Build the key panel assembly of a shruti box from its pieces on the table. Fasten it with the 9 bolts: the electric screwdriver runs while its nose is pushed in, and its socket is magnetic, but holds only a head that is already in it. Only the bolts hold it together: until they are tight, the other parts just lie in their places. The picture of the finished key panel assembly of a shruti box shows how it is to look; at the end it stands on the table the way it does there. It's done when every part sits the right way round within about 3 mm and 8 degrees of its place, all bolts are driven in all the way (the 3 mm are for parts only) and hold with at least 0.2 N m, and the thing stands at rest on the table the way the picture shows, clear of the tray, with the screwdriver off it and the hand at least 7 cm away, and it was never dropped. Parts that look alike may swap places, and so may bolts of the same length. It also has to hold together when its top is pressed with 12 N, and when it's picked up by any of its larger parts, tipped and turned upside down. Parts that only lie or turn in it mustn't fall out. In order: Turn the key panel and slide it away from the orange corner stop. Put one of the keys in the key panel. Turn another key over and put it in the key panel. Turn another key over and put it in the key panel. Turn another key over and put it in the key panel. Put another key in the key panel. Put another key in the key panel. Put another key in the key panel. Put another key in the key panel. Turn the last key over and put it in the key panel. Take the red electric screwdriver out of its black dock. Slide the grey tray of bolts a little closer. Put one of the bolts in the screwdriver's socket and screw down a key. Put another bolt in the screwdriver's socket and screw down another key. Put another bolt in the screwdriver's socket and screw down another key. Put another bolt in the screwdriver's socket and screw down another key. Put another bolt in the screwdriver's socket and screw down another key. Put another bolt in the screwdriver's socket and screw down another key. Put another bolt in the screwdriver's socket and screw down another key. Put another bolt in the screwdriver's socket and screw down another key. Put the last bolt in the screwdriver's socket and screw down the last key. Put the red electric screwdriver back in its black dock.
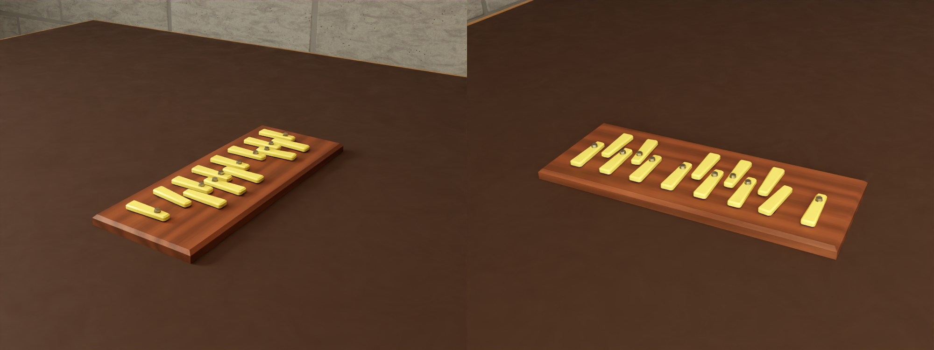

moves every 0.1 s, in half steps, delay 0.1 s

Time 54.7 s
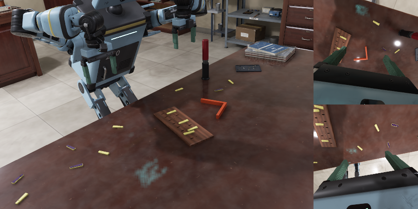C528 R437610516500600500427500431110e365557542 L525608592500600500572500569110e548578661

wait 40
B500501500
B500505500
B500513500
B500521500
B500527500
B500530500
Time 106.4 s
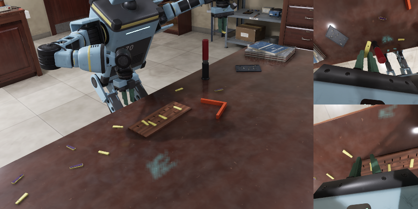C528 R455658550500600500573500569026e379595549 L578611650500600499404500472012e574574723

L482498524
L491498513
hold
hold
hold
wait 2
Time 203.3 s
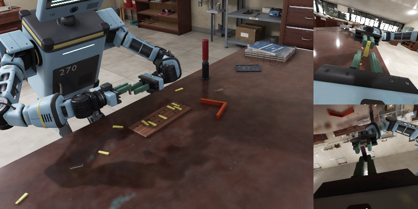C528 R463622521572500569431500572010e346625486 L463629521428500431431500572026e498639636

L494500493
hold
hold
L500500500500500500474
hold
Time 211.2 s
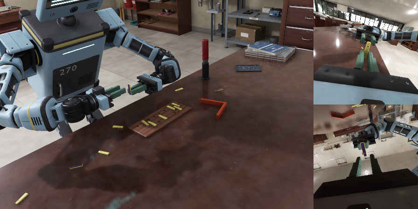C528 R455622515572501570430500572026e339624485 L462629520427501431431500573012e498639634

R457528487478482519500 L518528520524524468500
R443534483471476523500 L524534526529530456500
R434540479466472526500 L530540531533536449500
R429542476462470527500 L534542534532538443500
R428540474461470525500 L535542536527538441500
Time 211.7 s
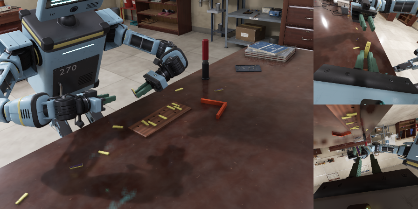C528 R442630511555529578418501558026e336614482 L467637526420539454451500587012e502624627

R428538472461470523500 L539540537522538438500e501430458
R426536473458472520500 L543536534520538436500
R428536472457482518500e474460497 L548536536514540440500
R429536470457492518500 L553540541507544444500
R431536469457506518500 L561546545501550450500
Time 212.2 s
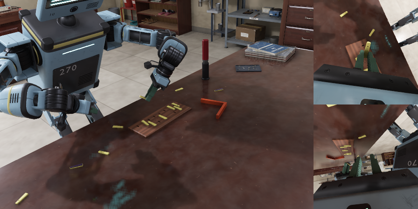C528 R423641503527566570407500536026e332604481 L479648536447585492485500599012e502607617

R433536469457518518500 L567552548498554457500
R434534466458524520500 L572554550494556462500
R434534466461528523500 L575554552491556467500
R433532467461530525500 L569554545490552472500
R429532468462530527500 L560554537489546476500
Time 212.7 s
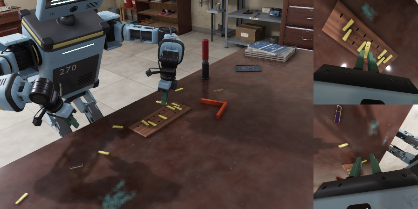C528 R404650494520592535414499551026e316598483 L497662549485599505536501593012e505605623

R434530471466528526500 L542546525491534484500
R445524474472524525500e485490504 L527536515493520491500
R459516480478518519500 L512526507496510495500
R473510487487512512500 L503518503
R484506494494506508500 L500508500
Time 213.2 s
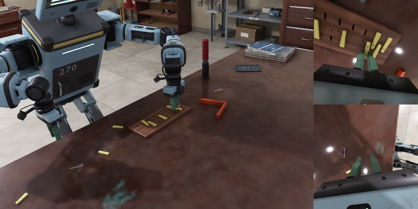C528 R388657487503600503429500571026e309596485 L508673555499600500560500580012e507609632

R493502498
hold
hold
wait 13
L500502500
L500506500
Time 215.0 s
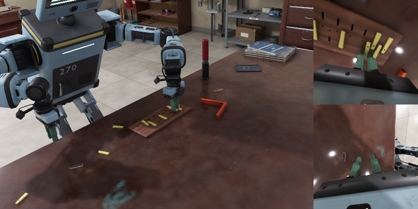C528 R386658486500600500431500572026e309596485 L508674555500600500560500580012e507609632

L500508500
L502510499
L502510499
L500510500
L500508500
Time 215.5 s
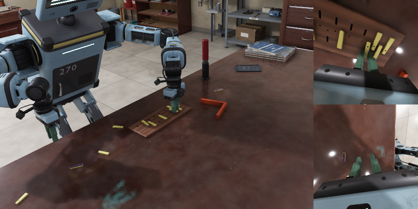C528 R386658486500600500431500572026e309596485 L508676555499600500560500580012e507610632

L500504500
hold
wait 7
L500504500500500500514
L500504500500500500506
hold
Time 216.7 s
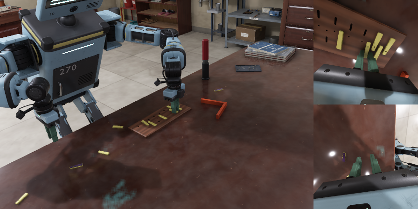C528 R386658486500600500431500572026e309596485 L508677555499600500560500580020e507611632

hold
L498498501
L498492501
L500484500500500500505
L500476500
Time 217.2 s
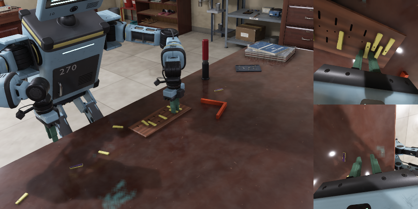C528 R386658486500600500431500572026e309596485 L508676555500600500560500580018e507610632

L500470500500500500503
L502470499
L502476499
hold
hold
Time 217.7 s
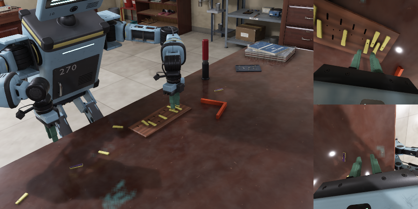C528 R386658486500600500431500572026e309596485 L508670555500600500560500580026e507607632

L500500500
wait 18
L503500503
L508500508500496500500
L522498519500490500500e505492517
L536498531500484500500
L552498546500476500500
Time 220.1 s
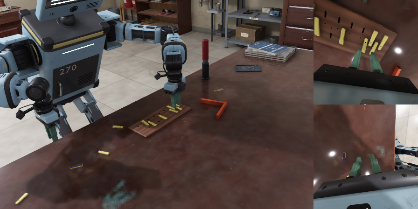C528 R386658486500600500431500572026e309596485 L510670557500600500557500582026e508607634

L565498554500470500500
L573498561500468500500
L576498564500468500500
L577498566500468500500
L577498566500466500500
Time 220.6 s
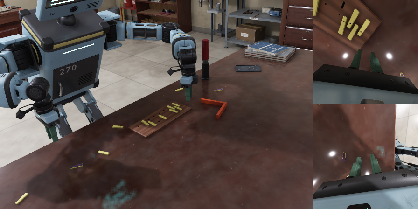C528 R386658486500600500431500572026e309596485 L528669572500600500533500594026e510606647

L577500566500466500500
L577500566500466500500
L577500566500466500500e500492523
L579498567500466500500
L580498565499468498500
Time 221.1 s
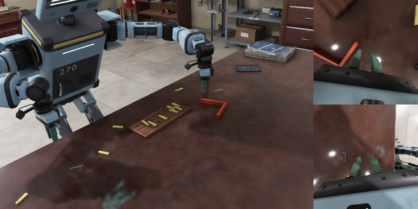C528 R386658486500600500431500572026e309596485 L549669590499600499502501600026e510605656

L578500563499468498500
L571500561502468499500
L559500554502474499500
L544500539500480500500
L528500525499486498500
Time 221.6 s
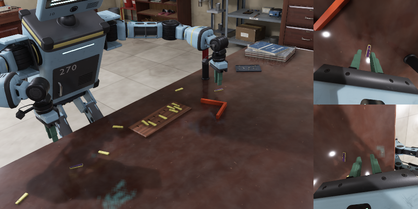C528 R386658486500600500431500572026e309596485 L569668607499600499472500596026e510605656

L513500511
L505500505
hold
hold
hold
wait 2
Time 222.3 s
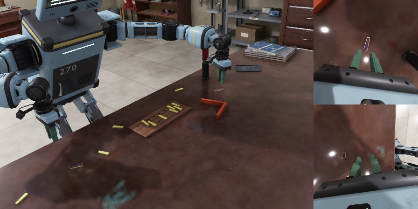C528 R386658486500600500431500572026e309596485 L573668611500600499467501594026e510605655

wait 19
L498504499
L493510496
L484520494
L476528494501502502500
L476532494
L479534493500502500500
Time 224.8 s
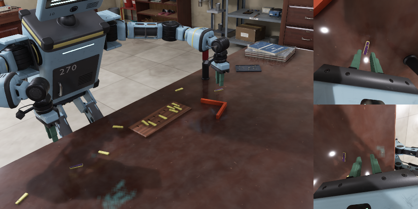C528 R386658486500600500431500572026e309596485 L570672610500600499467500594026e510607657

L486530494
L491524496
L496516499
L498508499
L499504498
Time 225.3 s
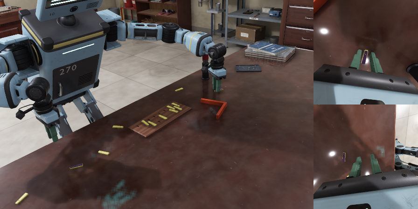C528 R386658486500600500431500572026e309596485 L566680609500600500468500595026e509610658

hold
hold
L500500500500500500474
hold
hold
